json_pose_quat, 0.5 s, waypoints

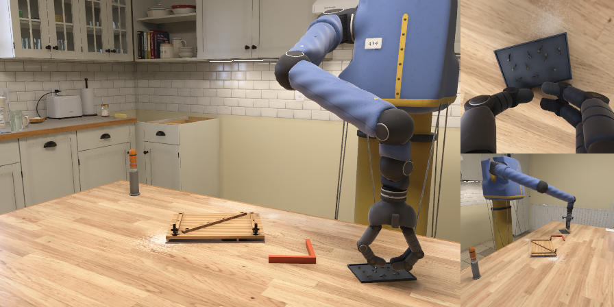R 796 175 41, 0 0 -100, -37 93 0, 12, tips 0 -18 159, 15 16 160, -15 16 160. Base. Camera 1840 362 523, -83 -52 -19, -53 85 0
{"arm": {"position": [0.796, 0.175, 0.041], "rotation": [0.002, 0.188, -0.982, 0.000], "gripper": 0.012, "thumb": [0.000, -0.018, 0.159], "index": [0.015, 0.016, 0.160], "middle": [-0.015, 0.016, 0.160]}, "base": [0.000, 0.000, 0.000]}

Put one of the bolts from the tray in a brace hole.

{"arm": {"position": [0.781, 0.168, 0.008], "rotation": [-0.001, 0.183, -0.983, -0.001], "gripper": 0.011, "thumb": [0.000, -0.018, 0.158]}}
